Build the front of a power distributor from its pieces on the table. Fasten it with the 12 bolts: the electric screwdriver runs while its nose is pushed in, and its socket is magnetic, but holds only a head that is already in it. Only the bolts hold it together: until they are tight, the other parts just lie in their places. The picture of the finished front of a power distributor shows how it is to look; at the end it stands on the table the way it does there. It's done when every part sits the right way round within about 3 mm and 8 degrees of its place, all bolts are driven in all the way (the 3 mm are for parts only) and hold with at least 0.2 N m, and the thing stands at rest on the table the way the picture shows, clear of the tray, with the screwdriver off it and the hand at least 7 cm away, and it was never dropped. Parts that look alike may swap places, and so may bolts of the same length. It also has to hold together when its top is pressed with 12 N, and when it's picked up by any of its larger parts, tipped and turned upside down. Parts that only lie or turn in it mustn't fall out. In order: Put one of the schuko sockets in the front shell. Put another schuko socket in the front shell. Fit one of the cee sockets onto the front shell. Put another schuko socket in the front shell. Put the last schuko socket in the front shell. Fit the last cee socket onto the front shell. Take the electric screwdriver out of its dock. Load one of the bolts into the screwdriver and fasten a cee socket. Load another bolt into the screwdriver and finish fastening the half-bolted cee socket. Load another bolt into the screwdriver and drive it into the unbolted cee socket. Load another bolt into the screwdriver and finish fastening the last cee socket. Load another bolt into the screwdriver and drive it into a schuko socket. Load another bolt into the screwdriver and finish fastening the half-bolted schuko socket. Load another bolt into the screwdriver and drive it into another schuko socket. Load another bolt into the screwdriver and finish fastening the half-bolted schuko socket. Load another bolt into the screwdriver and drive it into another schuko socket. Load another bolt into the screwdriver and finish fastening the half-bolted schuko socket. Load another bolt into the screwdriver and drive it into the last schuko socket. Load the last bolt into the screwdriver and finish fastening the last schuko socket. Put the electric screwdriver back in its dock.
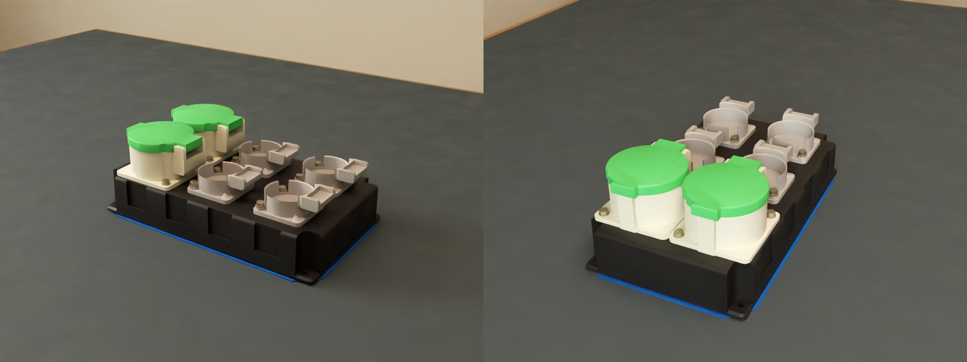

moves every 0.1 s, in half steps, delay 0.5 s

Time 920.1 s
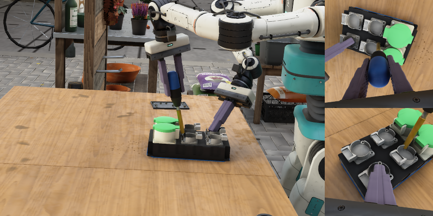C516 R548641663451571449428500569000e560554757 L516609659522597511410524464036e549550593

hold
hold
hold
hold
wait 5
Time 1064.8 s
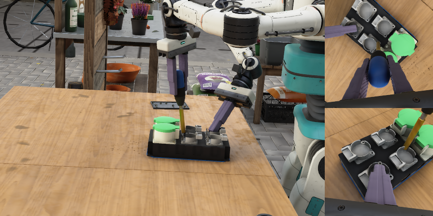C516 R548641662451570448428501569000e560554757 L519608658511599511432516428036e552547587

hold
hold
hold
hold
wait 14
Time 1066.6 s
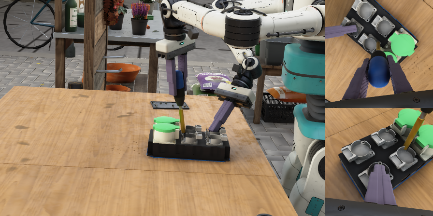C516 R548641662451570448428501569000e560554757 L518608658512598513432518429036e552547587

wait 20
L501500502
L505498502502498499500
L508498503501498502500
L510496502501498502500
L508496503503498501500
L504496503
L501494502
L501492502
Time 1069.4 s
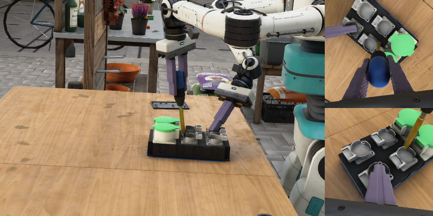C516 R548641662451570448428501569000e560554757 L519608658511599513433517428036e552547586

hold
hold
hold
hold
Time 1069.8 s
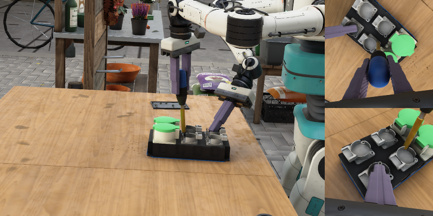C516 R548641662451570448428501569000e560554757 L520607658507599512433514427036e553547585

hold
hold
hold
hold
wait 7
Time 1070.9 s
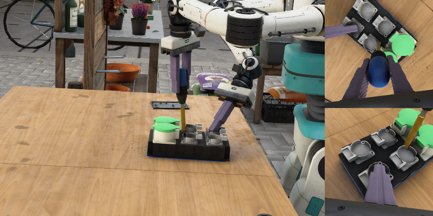C516 R548641662451570448428501569000e560554757 L520606658507599512433514427036e553546585

hold
hold
hold
hold
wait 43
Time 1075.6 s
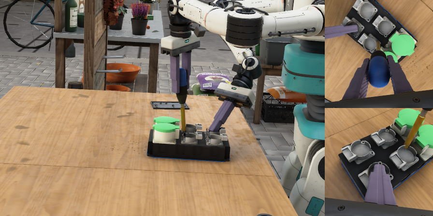C516 R548641662451570448428501569000e560554757 L520606658507599512433514427036e553546585

hold
hold
hold
hold
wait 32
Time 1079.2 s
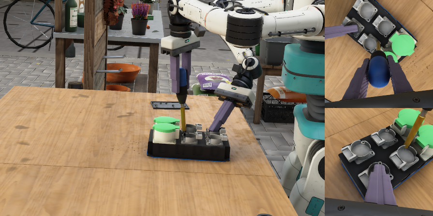C516 R548641662451570448428501569000e560554757 L520606658507599512433514427036e553546585

L499496503
L499492503505500497500
L499490503
L499492503
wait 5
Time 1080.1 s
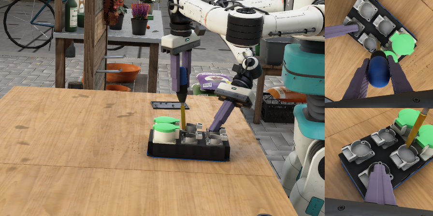C516 R548641662451570448428501569000e560554757 L520605658507599513433514427036e553546585

hold
hold
hold
hold
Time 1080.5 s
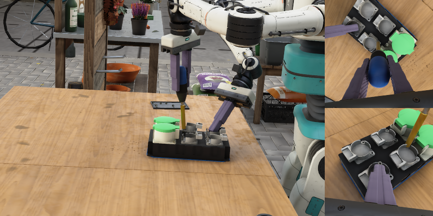C516 R548641662451570448428501569000e560554757 L520605658507599513433514427036e553546585

hold
hold
hold
hold
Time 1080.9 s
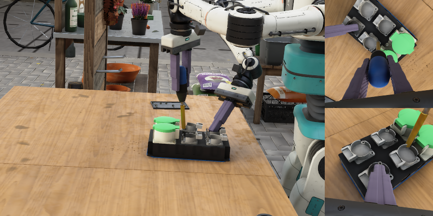C516 R548641662451570448428501569000e560554757 L520605658507599513433515427036e553546584

hold
hold
hold
hold
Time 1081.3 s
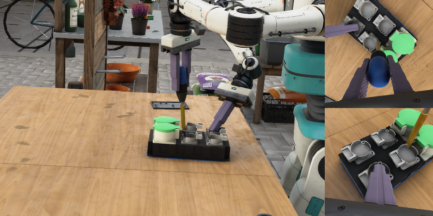C516 R548641662451570448428501569000e560554757 L520605658507599514433515427036e553546584

hold
hold
hold
hold
hold
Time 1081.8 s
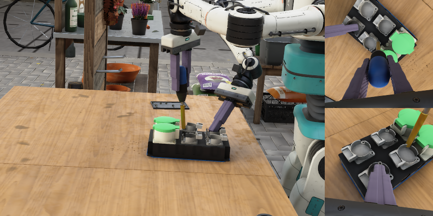C516 R548641662451570448428501569000e560554757 L520605658507599514433515427036e553546584

hold
hold
hold
hold
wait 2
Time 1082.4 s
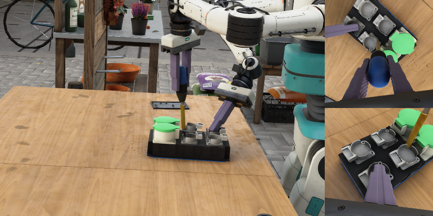C516 R548641662451570448428501569000e560554757 L520605658507599514433515427036e553546584

hold
hold
hold
hold
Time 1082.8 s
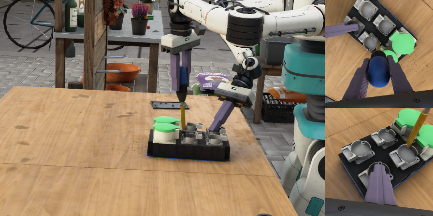C516 R548641662451570448428501569000e560554757 L520605658507599514433515427036e553546584

hold
hold
hold
hold
hold
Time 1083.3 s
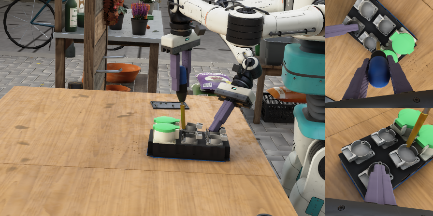C516 R548641662451570448428501569000e560554757 L520605658507599514433514427036e553546584

hold
hold
hold
hold
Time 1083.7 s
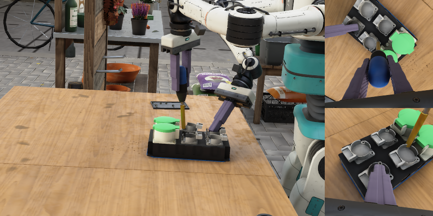C516 R548641662451570448428501569000e560554757 L520605658507599514433515427036e553546584

hold
hold
hold
hold
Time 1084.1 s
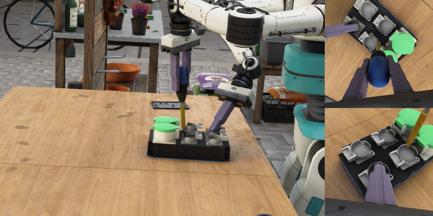C516 R548641662451570448428501569000e560554757 L520605658507599514433515427036e553546584

hold
hold
hold
hold
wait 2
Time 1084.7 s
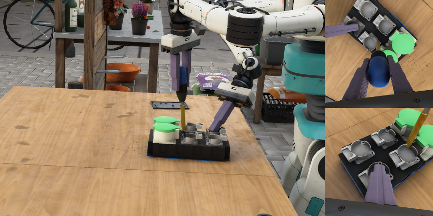C516 R548641662451570448428501569000e560554757 L520605658507599514433515427036e553546584

hold
hold
hold
hold
